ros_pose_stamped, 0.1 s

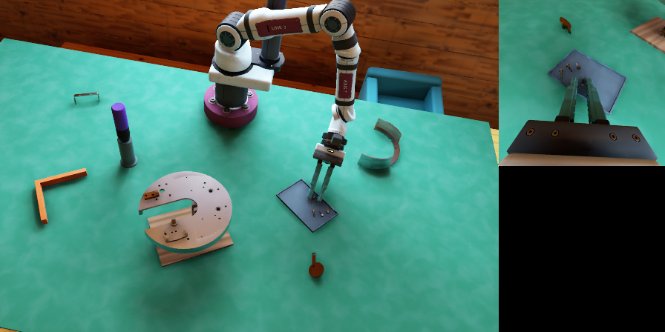R 293 296 17, 80 -15 -59, -18 -98 0, 16. Camera 1067 175 1042, -63 -6 -77, -18 98 7
pose: {position: {x: 0.2931, y: 0.2963, z: 0.0169}, orientation: {x: 0.887, y: -0.081, z: 0.453, w: 0.041}}
gripper: {position: 0.0161}

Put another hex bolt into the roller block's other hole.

pose: {position: {x: 0.2949, y: 0.2959, z: 0.0140}, orientation: {x: 0.888, y: -0.079, z: 0.450, w: 0.040}}
